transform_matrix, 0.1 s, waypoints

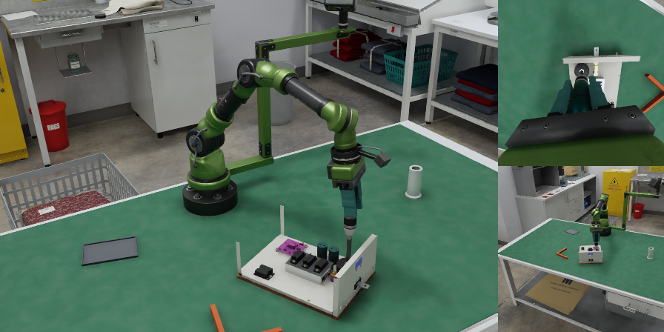R 522 144 205, 14 8 -99, 58 -82 1, 31. Camera 1417 -569 905, -79 40 -46, 47 88 -4
matrix: 0.804 0.579 0.137 0.522 0.574 -0.815 0.082 0.144 0.159 0.013 -0.987 0.205; gripper: 0.031

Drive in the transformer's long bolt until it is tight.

matrix: 0.800 0.584 0.141 0.522 0.578 -0.812 0.084 0.144 0.164 0.014 -0.986 0.201; gripper: 0.000
